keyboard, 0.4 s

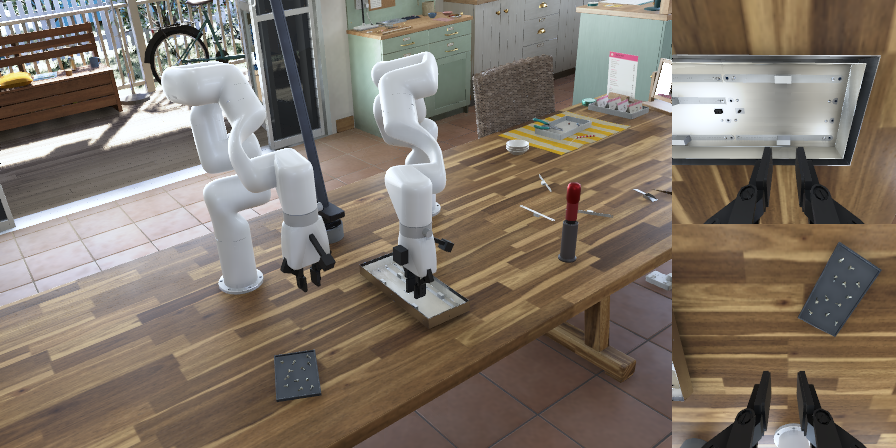R -127 749 1197, 0 100 0, -83 0 -55, 27. L 124 843 1276, -2 100 -1, 50 0 -87, 24. Camera 920, -4 46 89, 100 8 0

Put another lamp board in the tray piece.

L> d4 r1 w4 e1 z10
